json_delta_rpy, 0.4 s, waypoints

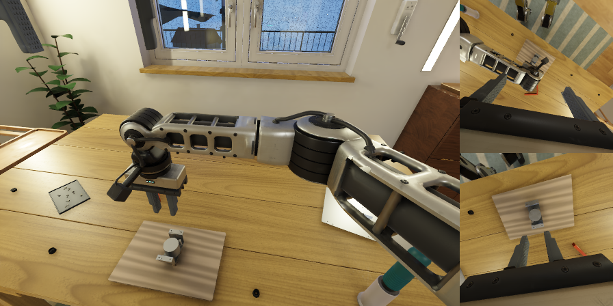R 453 86 182, 0 1 -100, 33 94 1, 30. L 393 93 533, 0 -1 -100, -1 100 -1, 110. Base. Head -9 35. Camera 127 -14 554, 81 -13 -57, -16 -99 0

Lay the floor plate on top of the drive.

{"right": {"position": {"x": 4.4, "y": -140.2, "z": -10.6}, "rotation": {"roll": -0.5, "pitch": 0.5, "yaw": -24.1}}, "left": {"rotation": {"roll": 0.0, "pitch": 0.0, "yaw": 0.1}}}
